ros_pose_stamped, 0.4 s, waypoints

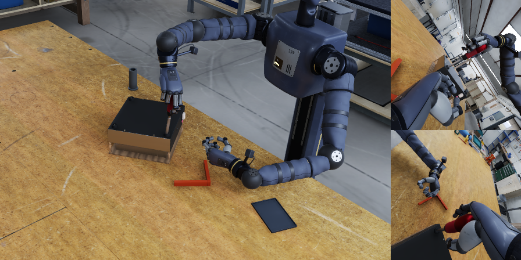R 651 -7 255, 5 -19 -98, 19 97 -18, 52, tips 15 14 124, 23 80 125, 6 80 125, -10 40 65, -22 39 58. L 518 95 132, -45 -88 17, -89 46 0, 3, tips 18 -34 106, 18 -60 108, 6 -43 74, -10 -40 66, -21 -39 60. Base. Camera 1475 1273 1152, -49 -67 -55, -83 56 6
right_pose: {position: {x: 0.6505, y: -0.0068, z: 0.2547}, orientation: {x: 0.092, y: 0.991, z: -0.092, w: 0.034}}
right_gripper: {position: 0.0517}
right_thumb: {thumb_x: 0.0151, thumb_y: 0.0136, thumb_z: 0.1238}
right_index: {index_x: 0.0234, index_y: 0.0803, index_z: 0.1253}
right_middle: {middle_x: 0.0061, middle_y: 0.0803, middle_z: 0.1253}
right_ring: {ring_x: -0.0100, ring_y: 0.0404, ring_z: 0.0655}
right_little: {little_x: -0.0216, little_y: 0.0395, little_z: 0.0575}
left_pose: {position: {x: 0.5179, y: 0.0954, z: 0.1321}, orientation: {x: 0.337, y: -0.550, z: 0.398, w: 0.652}}
left_gripper: {position: 0.0028}
left_thumb: {thumb_x: 0.0176, thumb_y: -0.0339, thumb_z: 0.1063}
left_index: {index_x: 0.0184, index_y: -0.0602, index_z: 0.1082}
left_middle: {middle_x: 0.0065, middle_y: -0.0432, middle_z: 0.0743}
left_ring: {ring_x: -0.0104, ring_y: -0.0404, ring_z: 0.0655}
left_little: {little_x: -0.0214, little_y: -0.0390, little_z: 0.0596}
base: {forward: 0.0000, left: 0.0000, turn_left: 0.000}

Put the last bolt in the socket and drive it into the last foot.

right_pose: {position: {x: 0.6503, y: -0.0066, z: 0.2608}, orientation: {x: 0.092, y: 0.991, z: -0.092, w: 0.034}}
right_thumb: {thumb_x: 0.0151, thumb_y: 0.0138, thumb_z: 0.1239}
right_index: {index_x: 0.0234, index_y: 0.0804, index_z: 0.1253}
right_middle: {middle_x: 0.0061, middle_y: 0.0807, middle_z: 0.1252}
right_ring: {ring_x: -0.0100, ring_y: 0.0404, ring_z: 0.0661}
right_little: {little_x: -0.0217, little_y: 0.0396, little_z: 0.0588}
left_pose: {position: {x: 0.5180, y: 0.0955, z: 0.1321}, orientation: {x: 0.337, y: -0.550, z: 0.398, w: 0.652}}
left_index: {index_x: 0.0180, index_y: -0.0601, index_z: 0.1082}
left_middle: {middle_x: 0.0064, middle_y: -0.0434, middle_z: 0.0737}
left_little: {little_x: -0.0210, little_y: -0.0390, little_z: 0.0588}
base: {forward: 0.0001, left: 0.0000, turn_left: 0.000}
